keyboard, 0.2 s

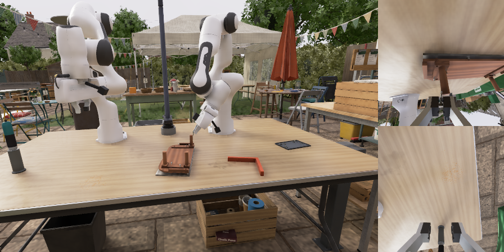R -401 110 731, 0 100 0, -14 0 -99, 30. L 26 279 974, -57 81 -15, 8 -13 -99, 6. Camera 380, -1 25 97, 100 3 0

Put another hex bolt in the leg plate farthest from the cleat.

L> f11 w1 x6
